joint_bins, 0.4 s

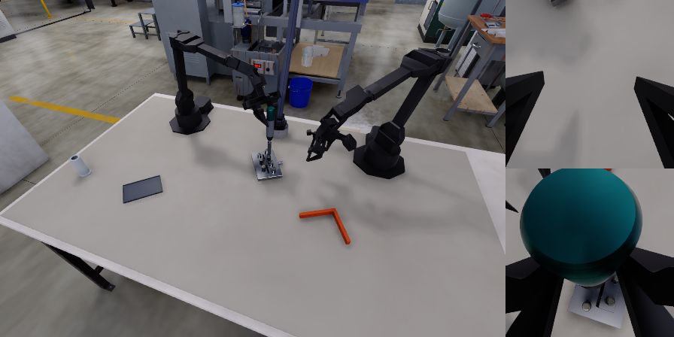R joints 79 8 94 -29 43 44, 222 22 209, 44 52 -73, 77 -64 0, 31. L joints 50 -10 125 14 51 -47, 238 192 113, 1 -32 -95, -100 0 -1, 66. Camera 967 231 738, -66 -25 -71, -34 94 -2

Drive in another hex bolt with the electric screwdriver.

128 129 128 127 129 130 99 128 128 128 128 128 128 255
